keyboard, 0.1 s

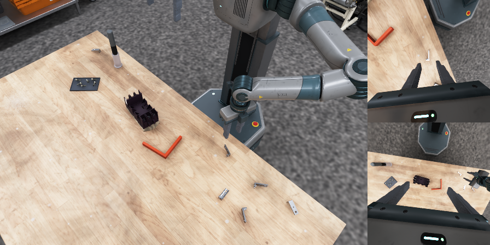R -70 526 868, 0 100 0, 69 0 -72, 128. L 197 922 622, 0 100 1, 89 0 45, 50. Base. Camera 1083, 0 81 59, 100 0 0

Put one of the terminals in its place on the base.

L> f17
